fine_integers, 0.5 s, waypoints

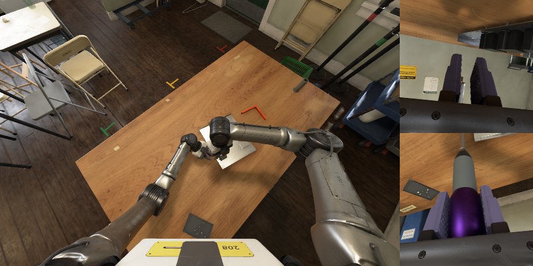R 356 -91 281, -24 -12 -96, 48 -88 -1, 36. L 376 -58 73, -41 -70 -59, 86 -51 1, 16. Base. Head 0 69. Camera 216 0 883, 36 0 -93, 0 -100 0
35560,-9116,28058,29611,7586,-4022,3599,37568,-5824,7348,21387,12109,-10801,1567,0,0,0,19,12000

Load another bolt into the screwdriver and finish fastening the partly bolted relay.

38189,-10697,26208,29637,7479,-4028,10,35214,-2840,7222,23694,5931,-8807,867,76,-15,-6,161,12000
